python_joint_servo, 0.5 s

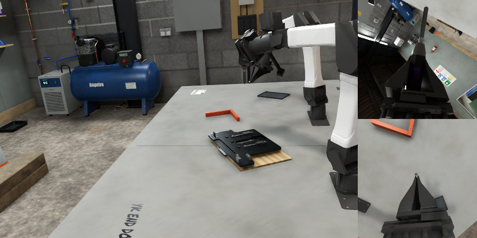R joints -49 7 99 68 71 84, 346 -481 138, 31 13 -94, 72 -67 14, 2. L joints 52 -6 101 8 98 29, 354 -69 312, 70 -67 -22, 54 71 -45, 30. Camera 276 1222 540, 25 -91 -32, -97 -23 -10
right.servo_j([-0.851, 0.125, 1.720, 1.185, 1.245, 1.465])
right.gripper.move(0.002)
left.servo_j([0.900, -0.107, 1.769, 0.137, 1.703, 0.505])
left.gripper.move(0.030)

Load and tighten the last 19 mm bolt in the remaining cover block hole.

right.servo_j([-0.649, -0.050, 1.836, 1.196, 1.078, 1.466])
right.gripper.move(0.000)
left.servo_j([1.026, -0.028, 1.746, -0.011, 1.759, 0.629])
left.gripper.move(0.019)
